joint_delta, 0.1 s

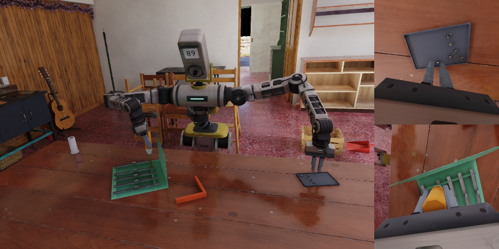R joints 96 56 -87 111 -72 88 122, 389 -186 911, -10 24 -97, 91 40 0, 33. L joints 1 106 -32 87 -70 62 -20, 309 588 798, -1 0 -100, -12 -99 0, 14. Torso joints 309. Base. Camera 1347 304 1417, -89 -27 -37, -26 96 -6

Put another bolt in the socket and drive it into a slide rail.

R499500515498507509502490 L506508497503507504498500 T494
